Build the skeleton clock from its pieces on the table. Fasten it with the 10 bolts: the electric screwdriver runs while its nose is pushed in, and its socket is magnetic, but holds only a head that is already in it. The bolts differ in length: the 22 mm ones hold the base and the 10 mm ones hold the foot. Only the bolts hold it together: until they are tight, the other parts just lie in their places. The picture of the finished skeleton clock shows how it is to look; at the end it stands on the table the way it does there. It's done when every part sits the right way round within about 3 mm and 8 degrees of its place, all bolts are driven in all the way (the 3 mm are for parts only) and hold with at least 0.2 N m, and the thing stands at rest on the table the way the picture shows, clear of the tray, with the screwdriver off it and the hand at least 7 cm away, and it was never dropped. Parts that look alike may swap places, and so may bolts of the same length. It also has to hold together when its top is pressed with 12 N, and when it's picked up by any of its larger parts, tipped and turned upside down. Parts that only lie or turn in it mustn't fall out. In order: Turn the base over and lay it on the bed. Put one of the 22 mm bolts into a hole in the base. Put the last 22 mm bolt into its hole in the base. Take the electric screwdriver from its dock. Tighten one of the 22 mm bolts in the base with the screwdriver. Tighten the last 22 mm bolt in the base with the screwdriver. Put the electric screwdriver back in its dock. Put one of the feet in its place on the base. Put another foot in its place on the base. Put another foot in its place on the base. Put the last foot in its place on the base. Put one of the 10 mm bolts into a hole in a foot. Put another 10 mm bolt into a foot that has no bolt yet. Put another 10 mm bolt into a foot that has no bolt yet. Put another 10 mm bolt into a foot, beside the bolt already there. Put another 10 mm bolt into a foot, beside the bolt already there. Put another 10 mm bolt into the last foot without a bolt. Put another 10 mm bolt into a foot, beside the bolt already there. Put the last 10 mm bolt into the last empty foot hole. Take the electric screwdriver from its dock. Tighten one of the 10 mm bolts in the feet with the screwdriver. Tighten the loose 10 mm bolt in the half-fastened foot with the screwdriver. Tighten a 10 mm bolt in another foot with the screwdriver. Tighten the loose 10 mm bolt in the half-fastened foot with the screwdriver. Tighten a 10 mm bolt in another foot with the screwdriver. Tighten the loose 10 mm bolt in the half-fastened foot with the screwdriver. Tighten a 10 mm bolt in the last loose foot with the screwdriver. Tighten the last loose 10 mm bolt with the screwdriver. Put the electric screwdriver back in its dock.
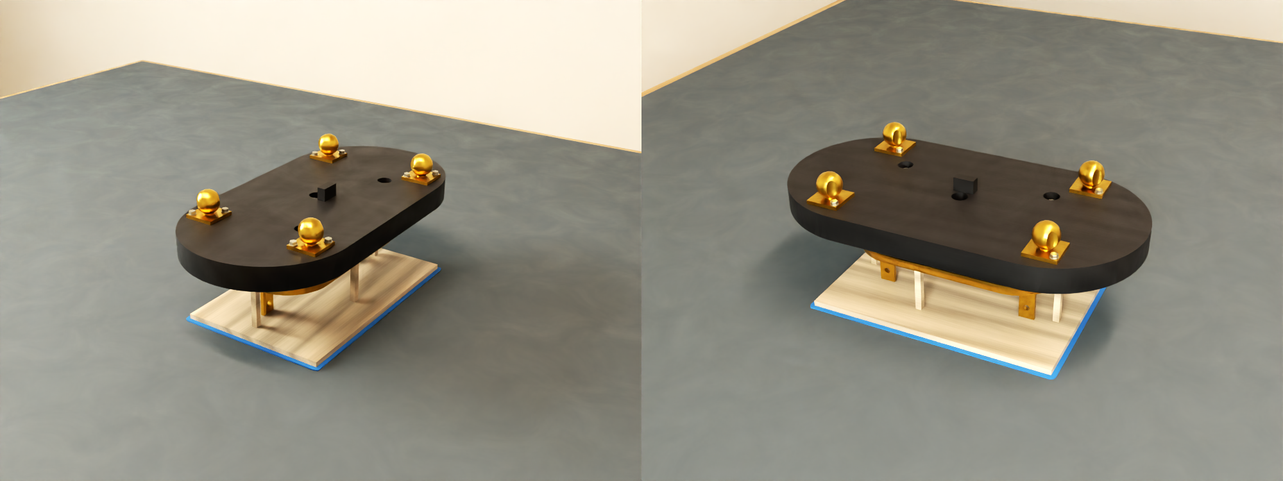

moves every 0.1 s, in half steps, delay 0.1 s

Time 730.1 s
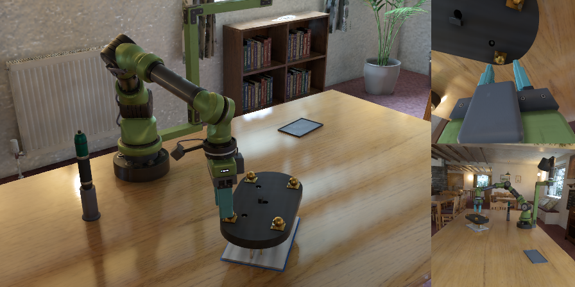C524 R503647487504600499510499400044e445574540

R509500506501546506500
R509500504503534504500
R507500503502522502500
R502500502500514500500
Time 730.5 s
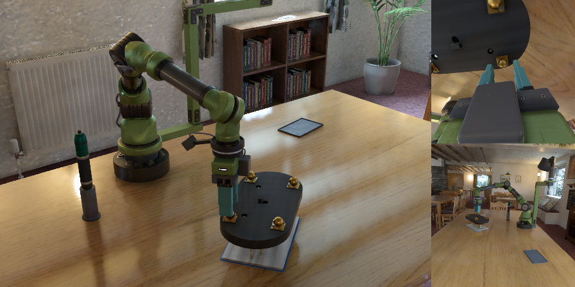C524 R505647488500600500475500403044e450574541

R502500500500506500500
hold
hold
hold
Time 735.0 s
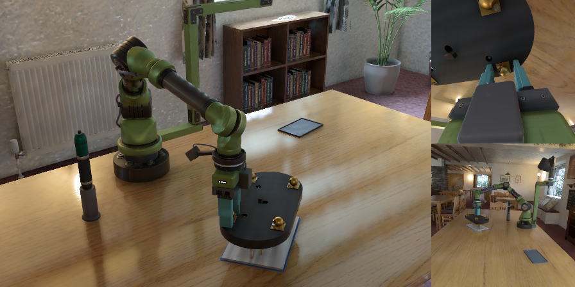C524 R505654488500600500469500405044e450576539

hold
hold
hold
hold
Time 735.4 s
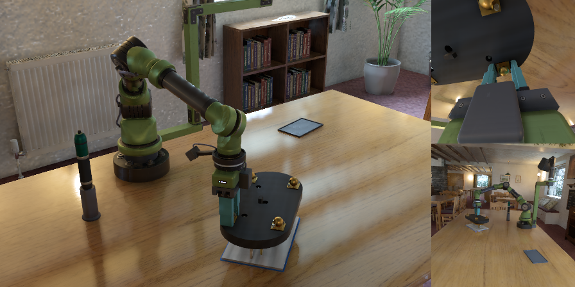C524 R505654488500600500469500405027e450576539

hold
R500500500500500500495
hold
hold
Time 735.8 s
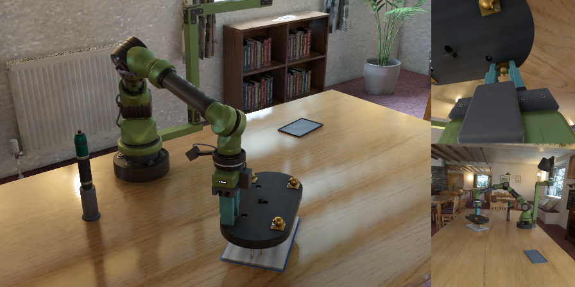C524 R505654488500600500469500405027e450576539

hold
hold
hold
hold
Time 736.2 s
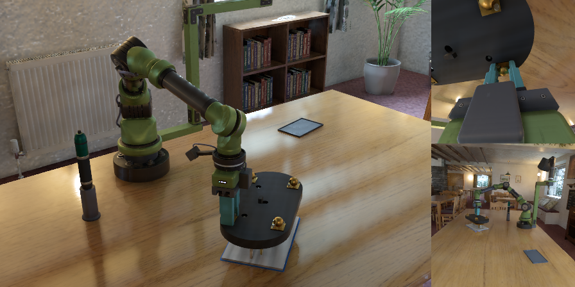C524 R505654488500600500469500405027e450576539

hold
hold
R500500500500500500514
R500500500500500500511
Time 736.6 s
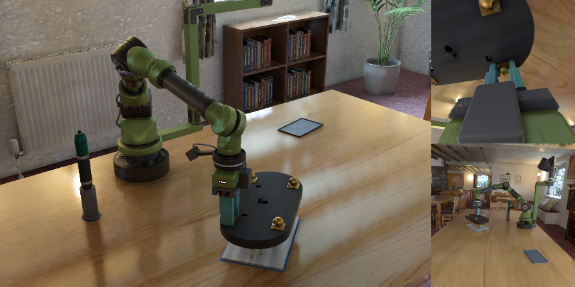C524 R505654488500600500469500405027e450576539

hold
hold
hold
hold
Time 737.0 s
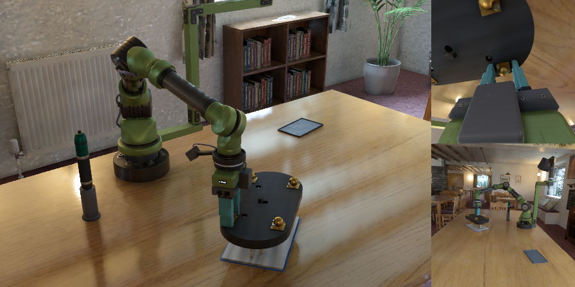C524 R505654488500600500469500405038e450576539

hold
hold
hold
hold
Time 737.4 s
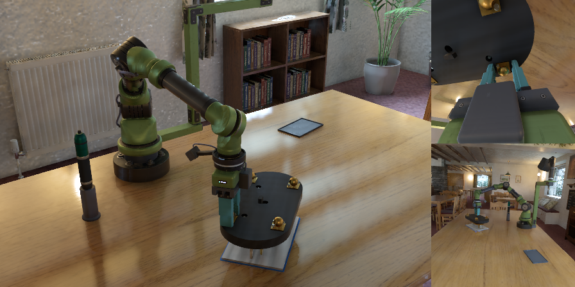C524 R505654488500600500469500405038e450576539

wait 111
R500498500
R500494500
R500490502
R500486502
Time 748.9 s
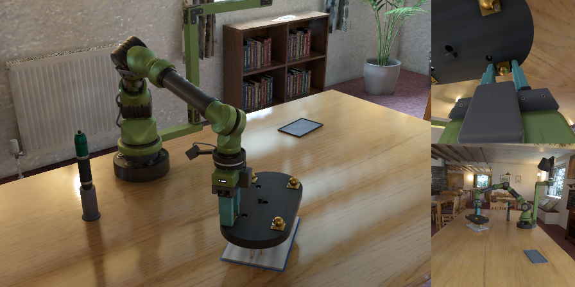C524 R505653488500600500469500405038e450576540

R501480504
R500472510500498500524e491490508
R498464521500494500500
R496456533500490500500
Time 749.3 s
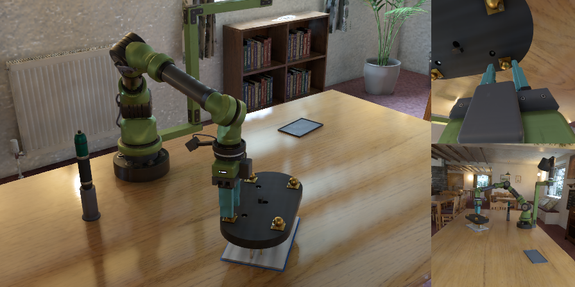C524 R505648490500600500470500404038e450574541

R498452551500486500500
R494448564500484500500
R492444575500482500500
R493440581502480500500
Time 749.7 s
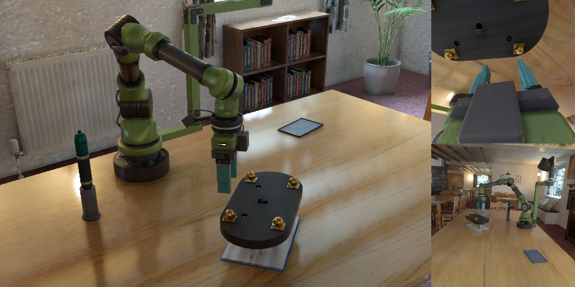C524 R504637502500600499481499402062e446565550

R493440581502480502500
R491442579500480502500
R480444575500482498500
R466450568501486496500
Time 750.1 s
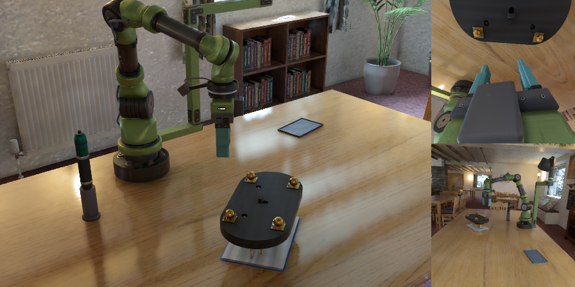C524 R502624520500600499496499400062e443555566

R450458558502490491500
R434466549504494487500e535478650
R422474537502500481500e541494637
R412478527499504476500e520504606
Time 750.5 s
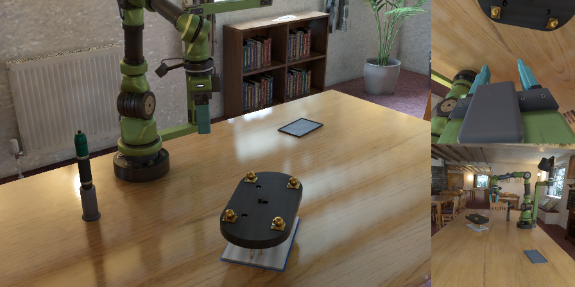C524 R489616532507600500502500400062e445548594

R406482522499506474500
R406484522501508473500e497508558
R407488526501508473500
R406494530499508476500
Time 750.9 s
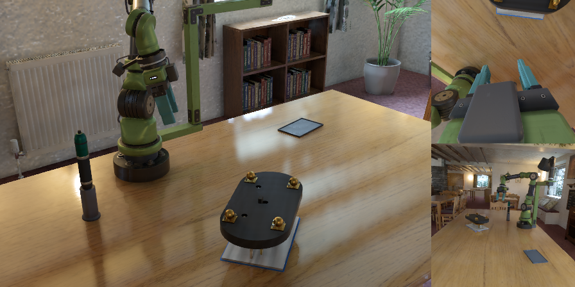C524 R469612537527596499497500400062e448549614

R404496533499510476500
R405496535499510474500
R408498538499512472500e484502513
R408498540497514472500
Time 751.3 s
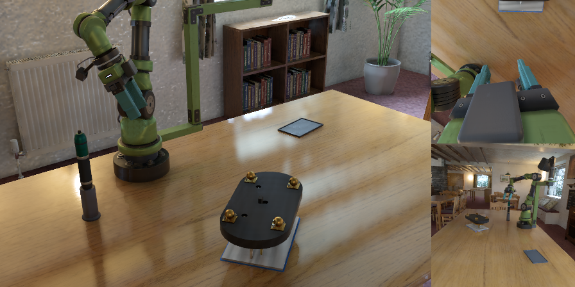C524 R449612545546589495490500400062e448551620

R410502542496514470500e478498500
R413508543496516468500
R426514539494518471500
R438516528493518473500
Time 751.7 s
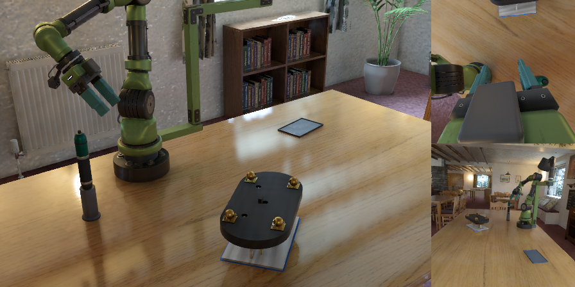C524 R430612554564575486479500402062e443551620

R445520523493518475500e471492465
R454522513494518479500e457496480
R464524503494516481500
R467526498493516483500
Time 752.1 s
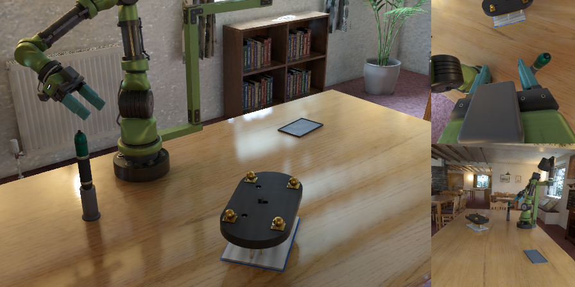C524 R420617558574561473466500406062e437549614

R470532492493520485500e446508506
R475544474495522487500e439514514
R480552459496524489500e428522526
R487558441497524493500e421532534
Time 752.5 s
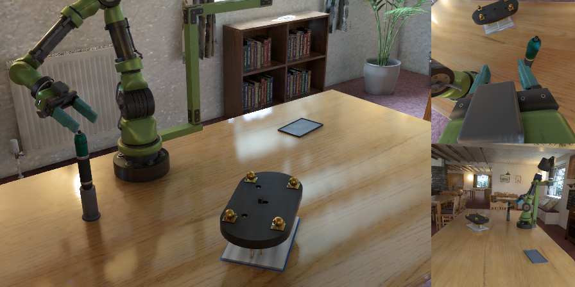C524 R414625554576550459453500412062e424551615

R493560430497524496500e419540532
R496552436500520500500e432536519
R498540447500516502500
R499526462500512502500
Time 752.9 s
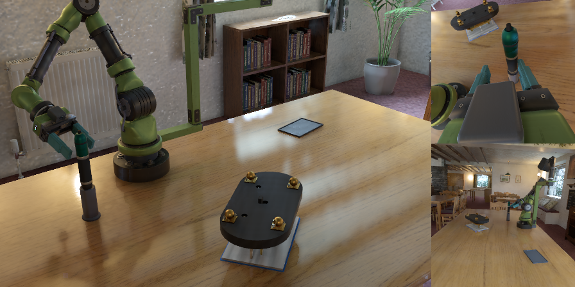C524 R413637541571547447440501420062e406559621

R497516476500508502500
R498508488
hold
hold
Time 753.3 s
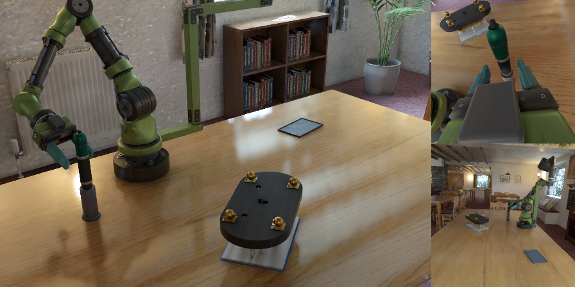C524 R413640536568547444436501423062e402561620

hold
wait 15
R507504495
R516508489
R526516479
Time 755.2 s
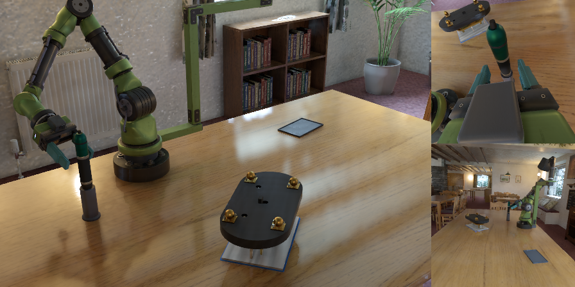C524 R414640536568547444436500423062e402561619

R531522470
R531522472
R526516479e482508483
R515510485
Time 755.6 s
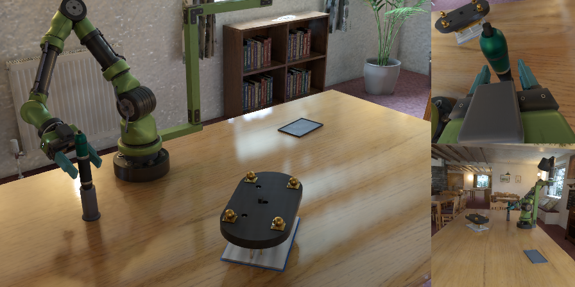C524 R420644530568547444436500423062e397564616

R508506490498502500500
hold
R502500500500500500500
R500500500
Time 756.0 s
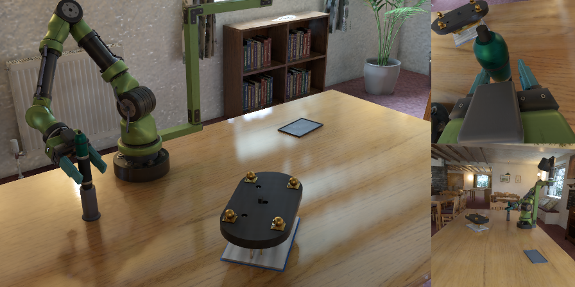C524 R422646528568547443436500423062e395565615

R500500500500500500460
R500500500500500500460
R500500500500500500460
hold
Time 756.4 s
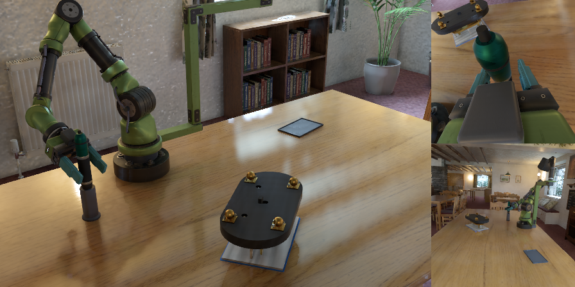C524 R422646528568547443436500423062e395565615

R500500500500500500460
R500500500500500500462
hold
hold
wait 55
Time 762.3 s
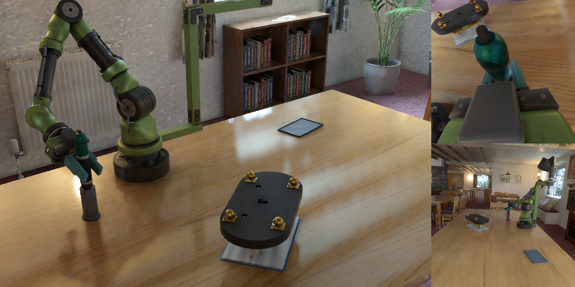C524 R423646528568547443436500423035e395565615

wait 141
R500496500
R500490500
R500480500
R498470500e530478498
R500458500
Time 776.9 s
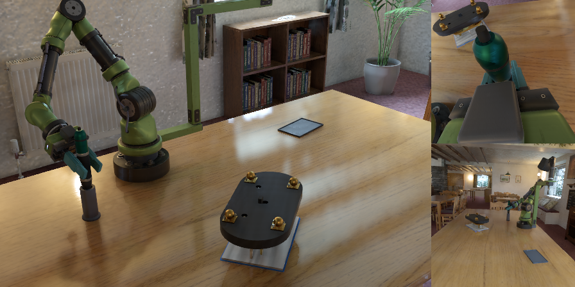C524 R422643528568547443436500423035e397563615

R502446500
R502438500
R504436499e559472501
R511442496
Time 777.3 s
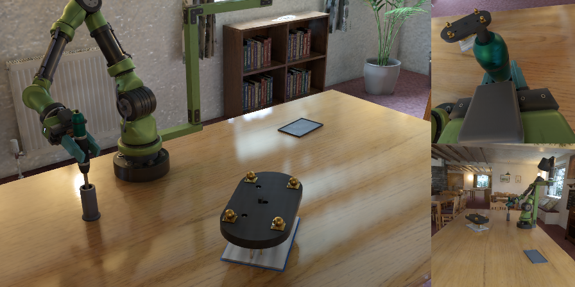C524 R423631528567547443436500423035e408557616

R524448489
R539456480
R554468473
R569480468
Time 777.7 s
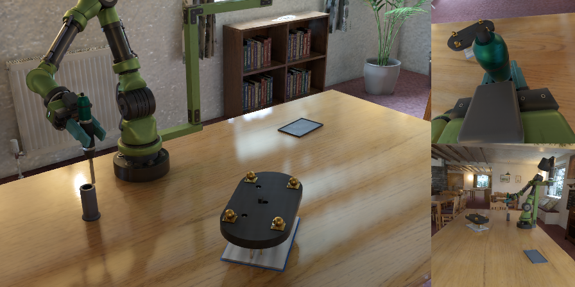C524 R429621525567547443436500423035e420552616

R581488464
R586492459
R587492457
R589492454
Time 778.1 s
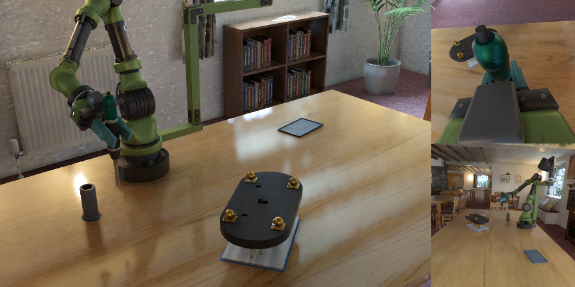C524 R447618516568547443436500423035e424551614

R591492454
R591492456
R589490456
R590492458
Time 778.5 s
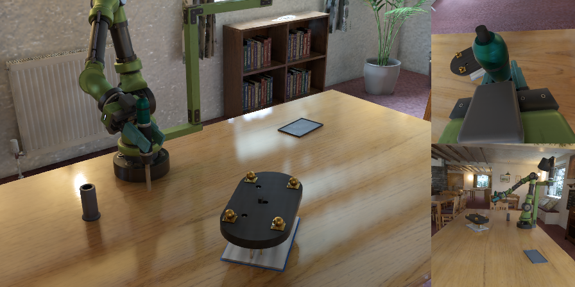C524 R467617506568547443436500423035e428549606

R592494458
R592494458
R590492460
R590492460
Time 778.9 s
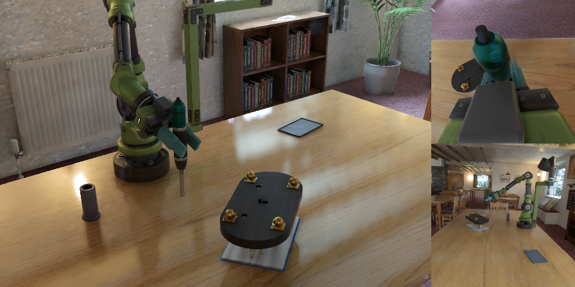C524 R488616497568547443436500423035e437548596

R592492462
R587492463
R573496466
R556502471
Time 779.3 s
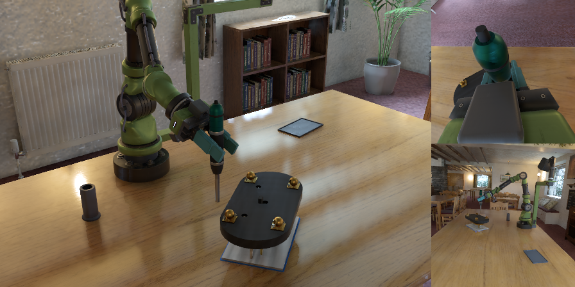C524 R507615489568547443436500423035e449549587

R541508480
R524510487
R509510494
R502508498
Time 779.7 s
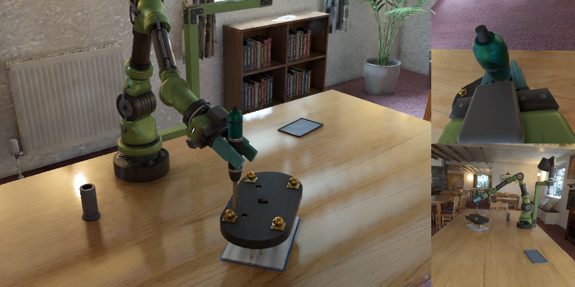C524 R515617485568547443436500423035e456551582

R500506500
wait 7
R500500500
hold
hold
hold
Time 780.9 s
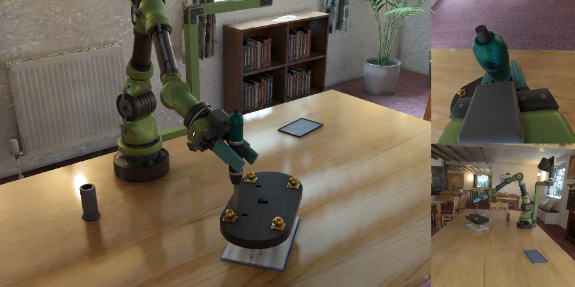C524 R515619485568547443436500423035e457551581

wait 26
R498500502498500498500
R497500505496498499500
R495500507495498497500
R493500507493500495500
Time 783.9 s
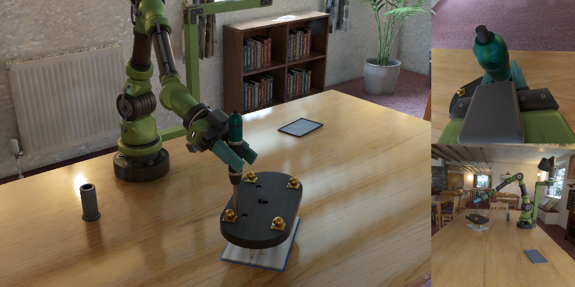C524 R515619486569545443436499423035e457551581

R493502505493500497500
R496502503496500499500
R496504503
R500504500
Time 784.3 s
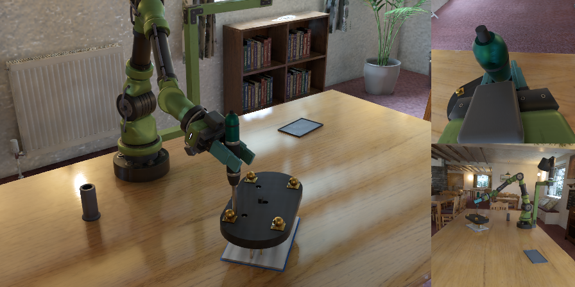C524 R514619487569541441436497423035e456551582

R503504495504500501500
R507506493509500502500
R509506492509500504500
R509506494507500503500
